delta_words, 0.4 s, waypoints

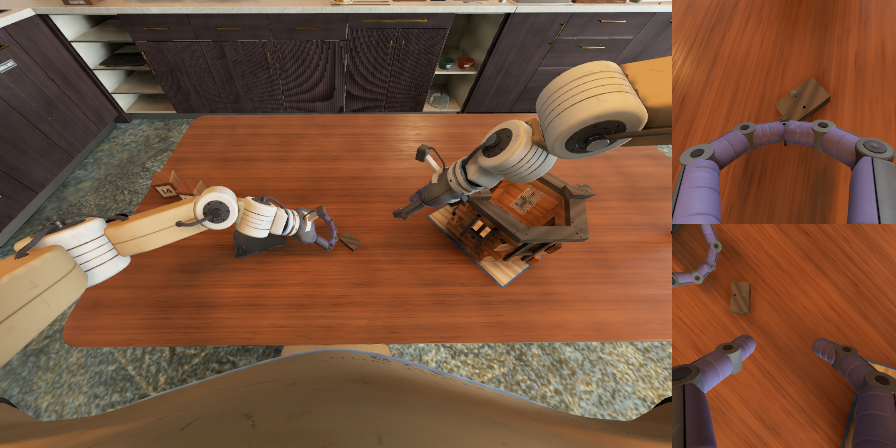R 163 402 332, -33 88 34, 71 -1 71, 48, tips 0 -32 146, 0 32 146. L -2 522 339, 67 68 30, 22 20 -95, 0, tips 0 7 130, 0 -6 130. Base. Head 0 55. Camera 584, 0 82 57, 100 0 0

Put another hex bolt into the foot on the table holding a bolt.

R right 0 tipaway 0 open 1t500500501i500500499 L right 32 near 1 tipnear 5 ccw 8 tipright 13t500496498i500507495 B500500500 E500500
